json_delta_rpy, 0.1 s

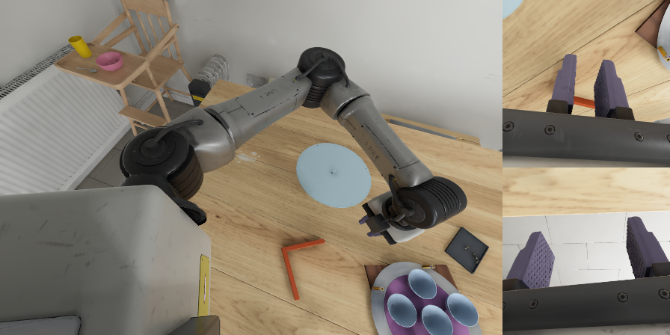R 455 -306 108, 7 20 -98, 95 -32 0, 76. L 476 155 143, 0 0 -100, 31 -95 0, 22. Base. Camera 165 66 634, 4 49 -87, 100 -8 0

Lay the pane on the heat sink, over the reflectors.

{"left": {"position": {"x": -10.6, "y": 20.3, "z": 1.7}, "rotation": {"roll": -0.3, "pitch": 0.1, "yaw": 1.9}}}
